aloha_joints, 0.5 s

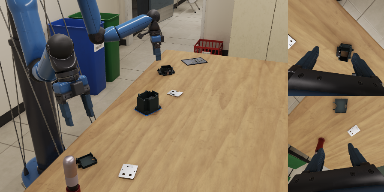R joints 35 13 115 3 -111 -10, 457 -464 246, 25 -12 -96, 40 92 -1, 66. L joints 35 4 107 2 -106 -7, 404 435 135, 9 2 -100, -46 89 -2, 92. Torso joints 737. Base. Camera 942 -1146 737, -33 83 -46, 93 36 -2
[0.610, 0.067, 1.862, 0.037, -1.848, -0.115, 0.98, 0.611, 0.225, 2.006, 0.054, -1.946, -0.179, 0.70, 0.737, 0.000, 0.000, 0.000]

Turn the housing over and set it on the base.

[0.723, 0.253, 1.573, 0.003, -1.819, -0.008, 0.98, 0.437, -0.033, 2.220, 0.071, -1.909, -0.222, 0.70, 0.737, 0.000, 0.000, 0.000]
